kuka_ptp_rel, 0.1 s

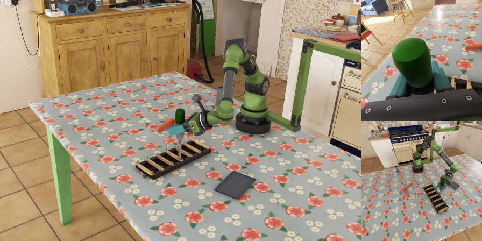R joints -15 42 22 90 -110 100 -81, 508 69 160, 45 -77 -45, -87 -50 0, 42. Camera 1245 1129 814, -53 -73 -43, -82 58 2

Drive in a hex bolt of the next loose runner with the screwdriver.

PTP_REL {A1 0.02, A2 0.02, A3 0.01, A4 0.20, A5 -0.02, A6 -0.06, A7 0.24}
GRIP(32.6)
